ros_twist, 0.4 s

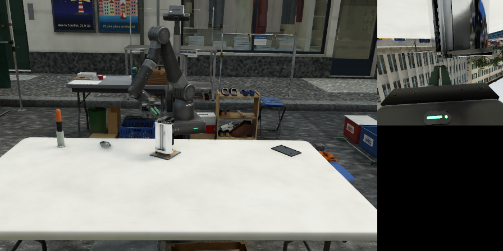R 466 -253 997, 94 24 -23, -25 97 0, 6. Base. Camera 2240 -551 1518, -92 25 -31, 25 97 2

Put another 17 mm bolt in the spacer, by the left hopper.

twist: {linear: {x: -0.001, y: 0.001, z: -0.009}, angular: {x: -0.02, y: 0.01, z: 0.00}}
gripper: {position: 0.000}
cmd_vel: {linear: {x: 0.000, y: 0.000}, angular: {z: 0.000}}
